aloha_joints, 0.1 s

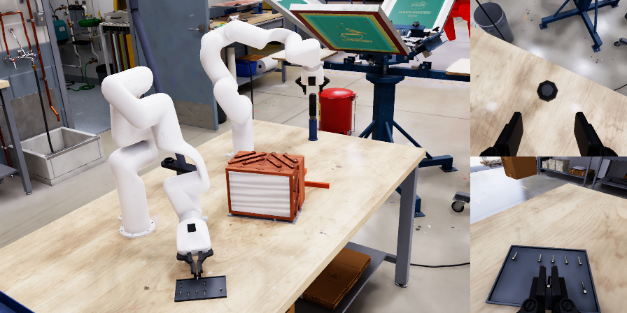R joints -2 9 3 159 -128 55 169, 444 -445 48, 62 -63 -47, -72 -70 -1, 6. L joints -31 -29 -19 142 -43 61 -93, 219 688 270, -22 45 -87, 90 44 0, 62. Camera 1299 -1315 907, -57 73 -39, 80 59 -7
[-0.542, -0.511, -0.328, 2.474, -0.753, 1.067, -1.621, 0.70, -0.035, 0.163, 0.056, 2.772, -2.226, 0.955, 2.958, 0.07]

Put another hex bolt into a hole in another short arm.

[-0.542, -0.511, -0.328, 2.474, -0.752, 1.067, -1.621, 0.70, -0.004, -0.005, 0.090, 2.806, -2.088, 0.857, 2.809, 0.00]
